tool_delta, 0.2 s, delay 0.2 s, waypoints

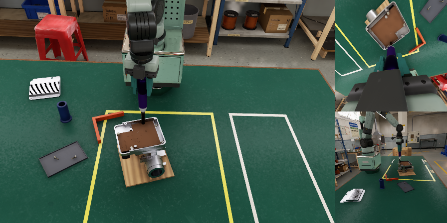R -52 587 700, 0 100 1, -99 0 17, 35. Camera 869, 3 70 72, 100 -5 0

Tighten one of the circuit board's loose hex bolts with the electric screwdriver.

R498500503500500500492
